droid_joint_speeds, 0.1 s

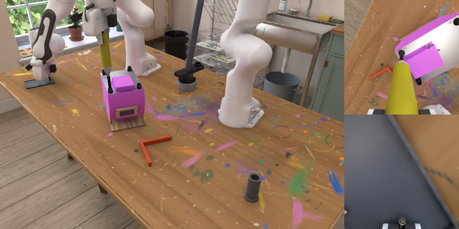R joints 10 36 -31 131 47 24 -194, 505 -588 15, 0 0 -100, -73 -68 0, 6. L joints 20 -5 13 114 0 71 -22, 504 64 401, 0 1 -100, -83 -56 -1, 34. Camera 1031 974 735, -58 -61 -54, -73 69 0

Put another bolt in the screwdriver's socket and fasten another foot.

[0.00, 0.00, 0.00, 0.00, 0.00, 0.00, 0.00, 0.95, 0.00, -0.01, 0.00, 0.05, 0.00, -0.04, 0.00, 1.00]
